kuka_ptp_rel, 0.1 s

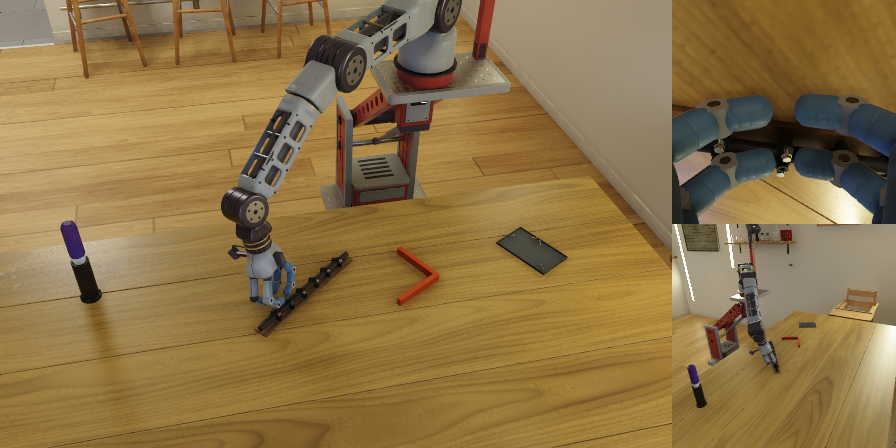R joints 48 84 43 18 57 158, 752 -507 18, 17 21 -96, -80 60 -1, 11, tips 18 -14 130, 18 14 131, -18 14 130, -18 -14 131. Torso joints 531. Base. Camera 1802 -615 1125, -75 17 -64, 22 98 1

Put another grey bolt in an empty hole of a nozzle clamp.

PTP_REL {A1 -0.16, A2 -0.74, A3 1.04, A4 0.05, A5 -0.26, A6 -0.19}
GRIP(11.6)
